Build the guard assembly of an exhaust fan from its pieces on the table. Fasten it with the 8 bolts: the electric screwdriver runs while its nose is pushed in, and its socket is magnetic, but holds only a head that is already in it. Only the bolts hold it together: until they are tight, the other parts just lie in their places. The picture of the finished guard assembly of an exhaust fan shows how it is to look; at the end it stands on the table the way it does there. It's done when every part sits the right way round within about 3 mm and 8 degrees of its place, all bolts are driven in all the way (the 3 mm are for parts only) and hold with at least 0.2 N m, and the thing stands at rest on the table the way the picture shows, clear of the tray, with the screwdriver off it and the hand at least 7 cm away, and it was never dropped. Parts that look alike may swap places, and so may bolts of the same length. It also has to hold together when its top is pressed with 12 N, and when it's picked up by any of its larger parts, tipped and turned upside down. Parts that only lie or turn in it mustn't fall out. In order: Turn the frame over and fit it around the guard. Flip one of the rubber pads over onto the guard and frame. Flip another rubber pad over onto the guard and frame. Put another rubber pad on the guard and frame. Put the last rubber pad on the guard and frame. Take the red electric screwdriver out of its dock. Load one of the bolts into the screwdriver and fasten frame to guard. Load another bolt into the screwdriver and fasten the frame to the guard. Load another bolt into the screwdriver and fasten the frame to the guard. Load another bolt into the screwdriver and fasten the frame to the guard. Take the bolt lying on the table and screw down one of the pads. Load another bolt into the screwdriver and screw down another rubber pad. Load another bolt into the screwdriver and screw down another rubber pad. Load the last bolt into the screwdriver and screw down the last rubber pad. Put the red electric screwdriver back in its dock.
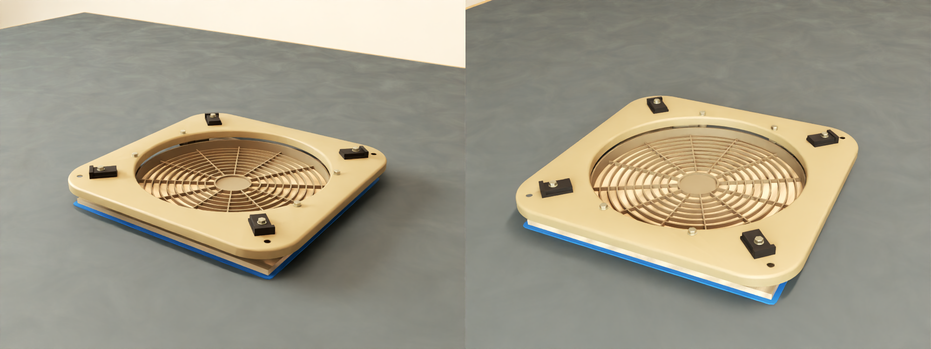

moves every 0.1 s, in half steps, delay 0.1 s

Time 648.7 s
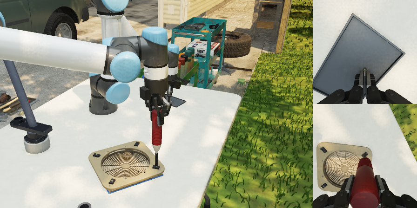C526 R498627476503600503557501418035 L516681629498600501492500400002

hold
hold
L498500499
L498496499
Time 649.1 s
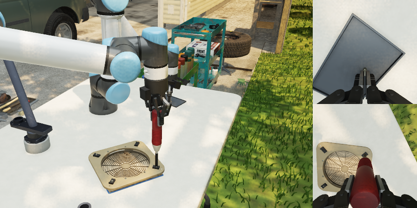C526 R498627476503600503557501418035 L516681629498600500492500400002

L500488500
R500506500 L500484500
L500488500
L500494500
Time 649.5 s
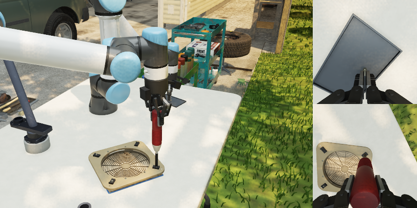C526 R498628476503600503557501418035 L516679629498600500492500400002

R500508500
hold
hold
hold
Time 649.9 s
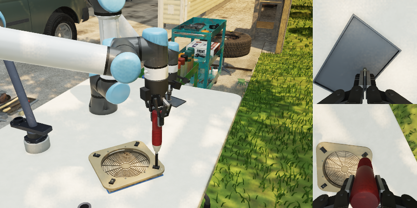C526 R498628476503600503557501418035 L516678629498600500492500400002

R500508500
hold
hold
hold
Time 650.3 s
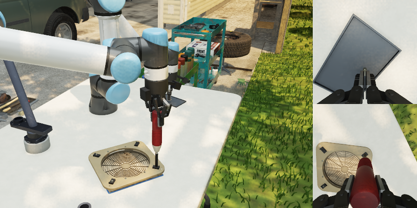C526 R498628476503600503557501418035 L516678629498600500492500400002

R498506499
hold
hold
hold
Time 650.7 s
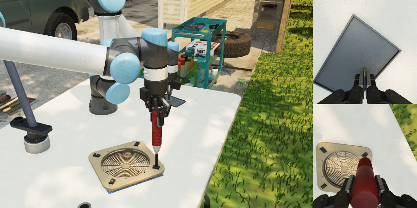C526 R498628476503600503557501418035 L516678629498600500492500400002

R500506500
R500508500
hold
hold
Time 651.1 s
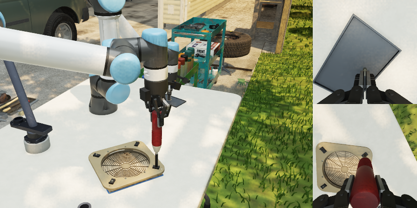C526 R498628476503600503557501418035 L516678629498600500492500400002

hold
R500508500
hold
hold
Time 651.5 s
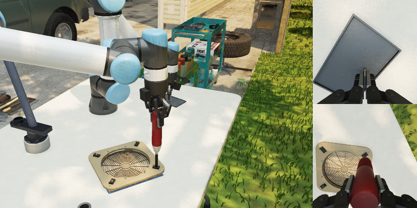C526 R498629476503600503557501418035 L516678629498600500492500400002

hold
hold
hold
hold
hold
R500508500
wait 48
R498506499
R498498499 L500490500
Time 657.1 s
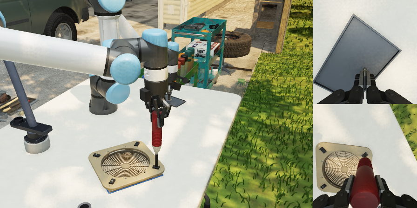C526 R498629476503600503557501418035 L516678629498600500492500400002

R500490500 L499482497497502501500
R500480500 L498478487493510501500
R500466500 L495478472487520502500
R500456509500508500500 L491482451477534503500
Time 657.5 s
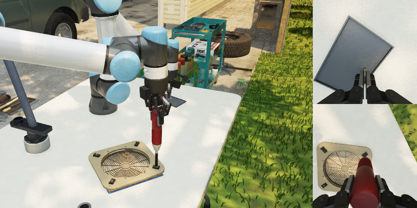C526 R498625475503600503557501418035 L516674626497600496484495401002

R500456525500520500500 L486488435469546506500
R500460548499538502500 L483490428465550505500
R501466567499554502500 L484490427461550503500
R500470578499562502500 L485492425459550500500
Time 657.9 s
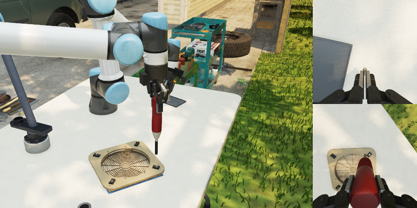C526 R498616485503600501532500405035 L512671611489596475450472418002

R499468582500566500500 L486492423457550499500
R499466582500566500500 L484492422455550498500
R499466582500566500500 L482490421453548494500
R499466582500568500500 L482490418452544491500
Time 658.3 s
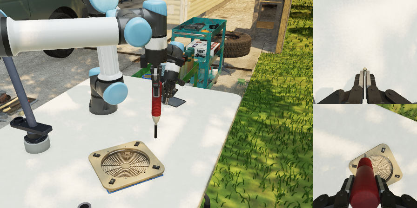C526 R497609504503600499482500402035 L509669594477585452424454454002

R498468581501568498500 L482492414450542490500
R497470579501564498500 L481490411449540489500
R495470578501562498500 L480486409446536486500
R498476565501552498500 L480486409445532483500
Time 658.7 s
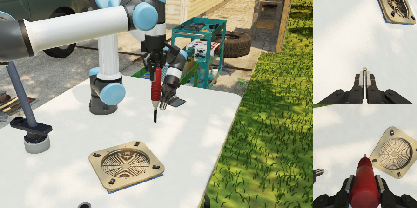C526 R497603521503600498437500423035 L505667574467566433412453497002

R498480552501542498500 L481488407444528482500
R499488534500528500500 L481492404445524480500
R499490522500516500500 L481492404446518478500
R500496509500508500500 L481488407450512479500
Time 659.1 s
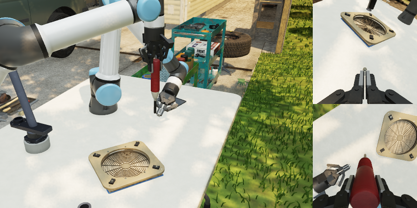C526 R496600530503600497421501439035 L501665553460542418409472530002

L483486412454508479500
L486490428461504483500
L490494444468500487500
R500496500 L492496461478500490500
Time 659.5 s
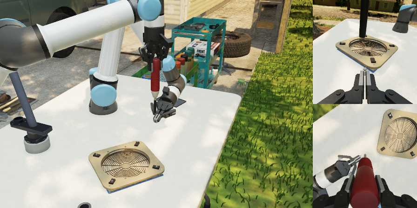C526 R496600530503600497420501440035 L498662537461522411408495539002

L495498476488500493500
hold
L499500497
hold
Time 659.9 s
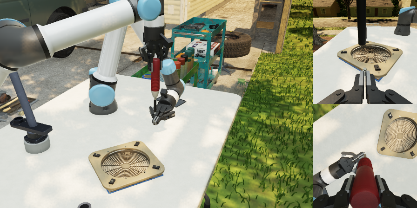C526 R496600530503600497420501440035 L497662534461519410408500539002

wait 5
R500500500
R500506500
R502514501
R502522501
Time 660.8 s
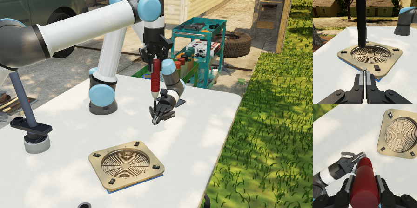C526 R496602530503600497420501440035 L497662534461519410408500539002

R502526501
R500520500
R498510499
R498502499
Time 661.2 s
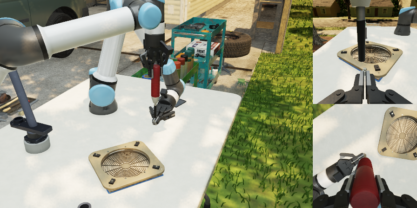C526 R496607530503600497420501440035 L497662534461519410408500539002

hold
hold
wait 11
R498502503
R497506505
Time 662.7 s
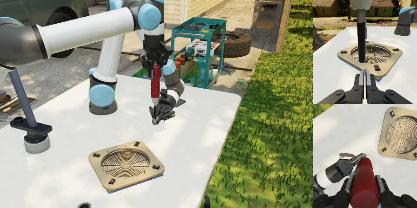C526 R496607531503600497420501440035 L497662534461519410408500539002

R497508505498500499500
R498508503 L500498500
R498506503
R499502502
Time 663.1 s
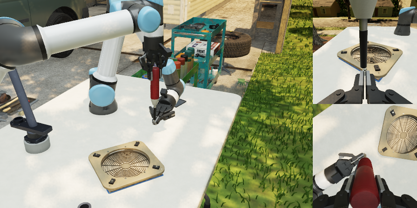C526 R496609531504600496420501440035 L497662534461519410408500539002

hold
R500500500
R499500502
R498500503
R496502500
R496502495
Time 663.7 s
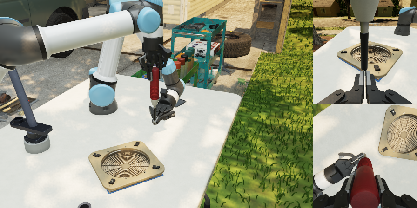C526 R495610532504600496420501440035 L497662534461519410408500540002

R501500494
R505500496
R504500500499496502500
R504500505498492499500
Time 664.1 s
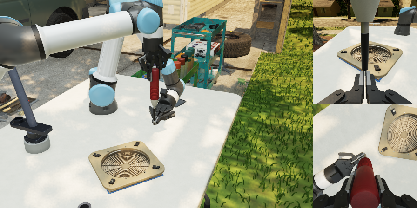C526 R496610531503600497420501440035 L497662534461519410408500539002

R502500505498480499500
R499500502500466500500
R498500499501456498500
R498498499501452498500
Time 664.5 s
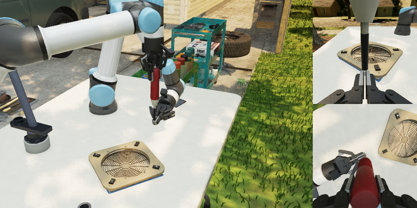C526 R496610532504600497433500425035 L497662534461519410408500539002

R499498497500450500500
R501498498500452500500
R500500500500452500500
R502500501498450499500
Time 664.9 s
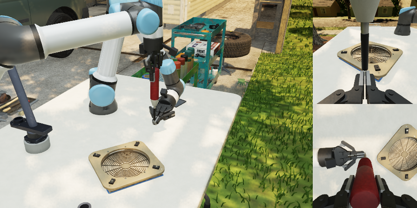C526 R496610531504600499466501406035 L497662534461519410408500539002

R499500502500450500500
R499500502500450500500
R500500500500450500500
R501500498500452500500
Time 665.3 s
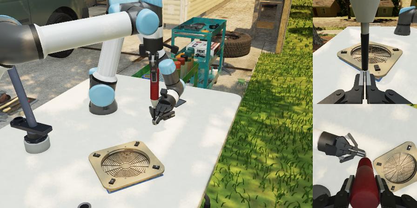C526 R495610532505600500504500400035 L497662534461519410408500540002

R501500498500454500500
R500500500500454500500
R500500500500458500500
R500500500500462500500
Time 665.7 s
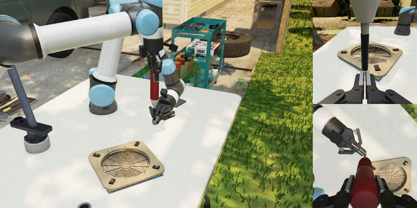C526 R496610532504600502539500408035 L497662534461519410408500539002

R500502500500472500500
R501500498500480500500
R499500497500488500500
hold
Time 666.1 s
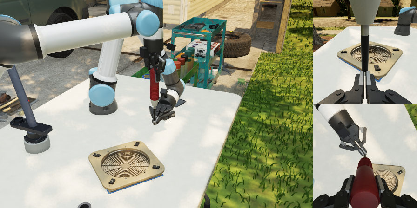C526 R496611531503600503556500417035 L497662534461519410408500539002

R500498500
hold
hold
hold
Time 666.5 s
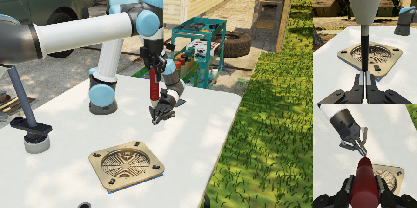C526 R496610531503600503557500418035 L497662534461519410408500539002

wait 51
L500500500500500500514
L500500500500500500506
hold
hold
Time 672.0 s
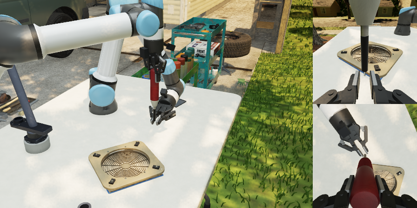C526 R496611531503600502557500418035 L497662534461519410408500539012

hold
hold
L502500505
L507498516
R500494500 L511496522
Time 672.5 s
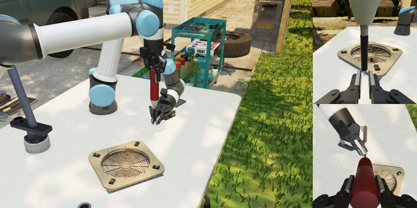C526 R496611531503600503557500418035 L498662535461519410408500539012

R500486500 L511494525
R494484494 L509496521
R481490480 L505498512
R466504467
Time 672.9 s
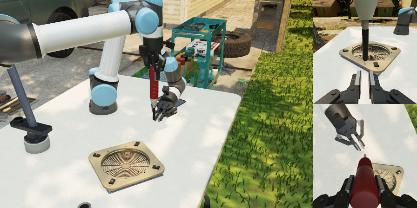C526 R494609529503600502557500418035 L499661540461519410408500539012

R452520455
R445532451
R447532452
R456530459
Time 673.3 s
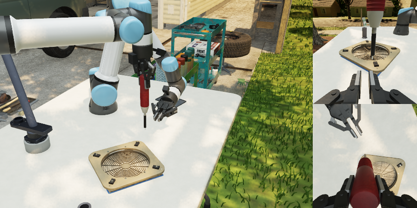C526 R483615519504600503557500418035 L499661540461519410408500539012

R472530473
R486526488
R494520494
R499514497
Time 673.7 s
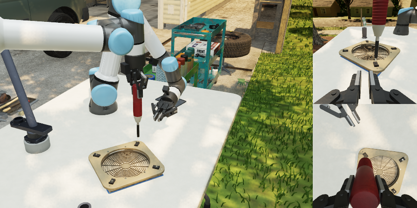C526 R479622515503600503557500418035 L499661540461519410408500539012

R501506498
hold
hold
hold
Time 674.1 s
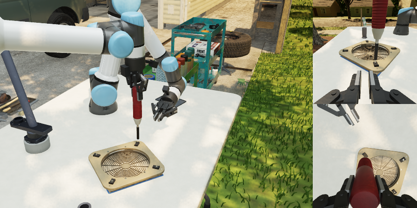C526 R479623515503600502557500418035 L499661540461519410408500539012

hold
hold
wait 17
R498500499
R495502497
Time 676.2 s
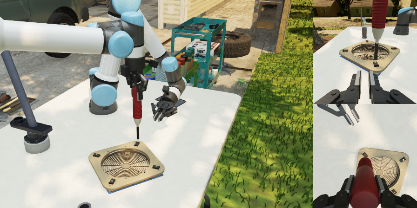C526 R479623515503600502557500418035 L499661540461519410408500539012

R493504496
R493504496
R497504498
hold
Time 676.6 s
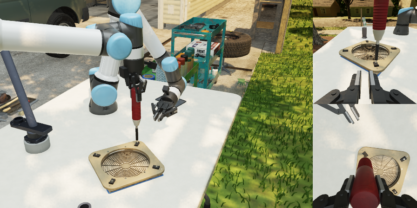C526 R477624514503600503557500418035 L499661540461519410408500539012

R500500500
R500500500
R500502500
hold
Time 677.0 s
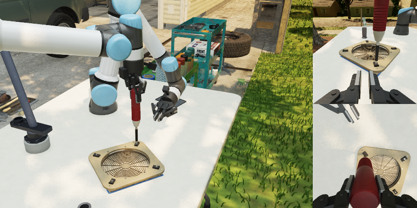C526 R477625514503600502557500418035 L499661540461519410408500539012

R499500502
hold
hold
R500500500502500501500
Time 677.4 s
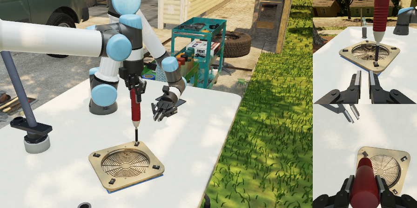C526 R477625514503600502557500418035 L499661540461519410408500539012

hold
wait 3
R500498500
R500494500
R500492500
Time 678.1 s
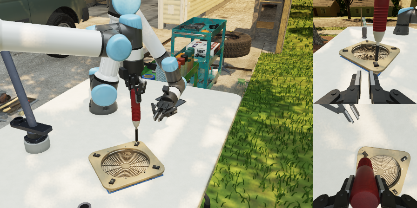C526 R477625514503600502557500418035 L499661540461519410408500539012

hold
hold
R500500500
hold
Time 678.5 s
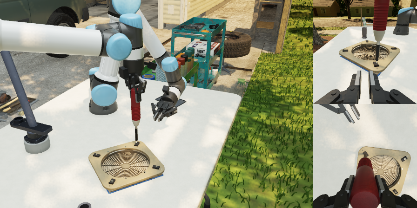C526 R477624514503600503557501418035 L499661540461519410408500539012

R500500500
R500500500
R500502500
hold
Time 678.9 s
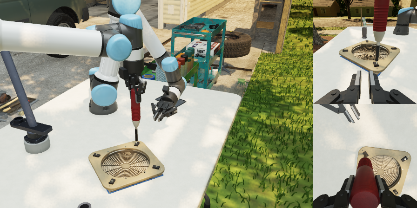C526 R477625514503600503557501418035 L499661540461519410408500539012

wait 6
R500498500
R503494499
R504486500
R505484503
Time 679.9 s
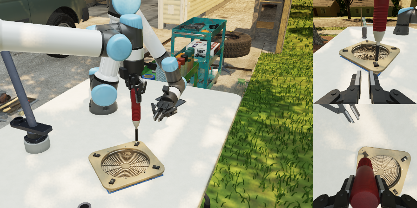C526 R478624514503600503557501418035 L499661540461519410408500539012

R507486504
hold
hold
hold
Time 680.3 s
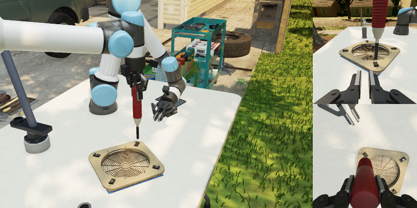C526 R479622515503600503557501418035 L499661540461519410408500539012

hold
hold
hold
hold
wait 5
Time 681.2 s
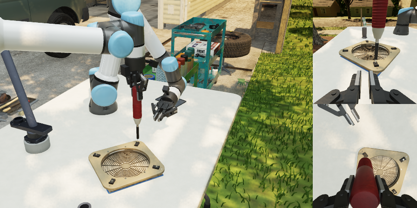C526 R479622515503600503557501418035 L499661540461519410408500539012

hold
hold
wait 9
R500498500
R498502499
